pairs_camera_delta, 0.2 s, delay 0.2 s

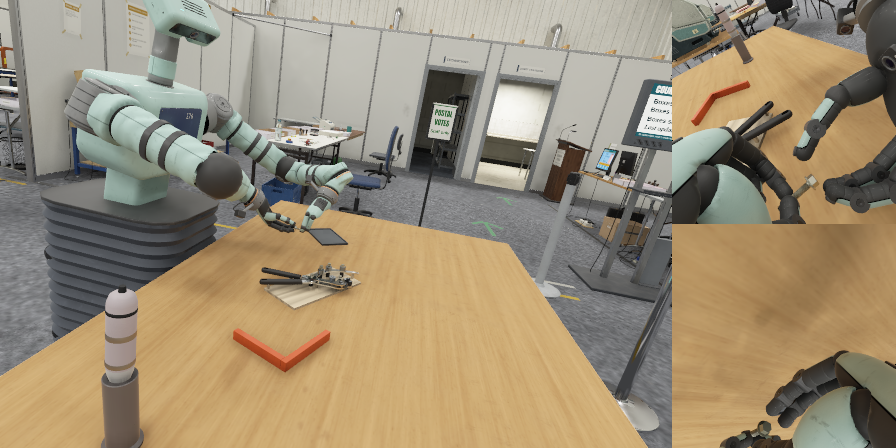R -130 4 1115, 94 33 -2, -14 44 89, 19, tips 13 23 104, 20 55 106, 5 56 105. L -99 24 1118, -47 83 31, 13 -29 95, 0, tips 15 -33 90, 16 -45 92, 6 -38 53. Base. Camera 449, 14 -94 -30

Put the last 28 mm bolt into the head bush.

R: position x=+11 y=+8 z=+0 rotation rx=+0.0 ry=-0.4 rz=-2.7 grip=-1 thumb thumb_x=+0 thumb_y=+0 thumb_z=+0 | L: position x=+0 y=+0 z=+0 thumb thumb_x=+1 thumb_y=-10 thumb_z=-5 index index_x=+3 index_y=+12 index_z=-9 middle middle_x=+0 middle_y=+0 middle_z=+0 | base forward=+0 left=+0 turn_left=+0.0
